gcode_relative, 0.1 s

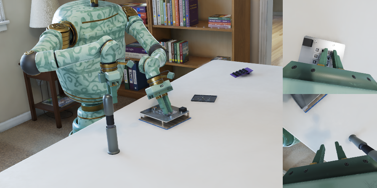R 459 -320 922, 0 1 -100, 87 -49 0, 33. L 579 -119 817, 44 -7 -89, -17 -99 0, 16. Base. Camera 1507 -1424 1476, -59 73 -34, 79 61 -8

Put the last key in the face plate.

T2 G91 G1 X-0.4 Y-0.3 Z-1.5 A0.0 B0.0 C0.0 S12.6
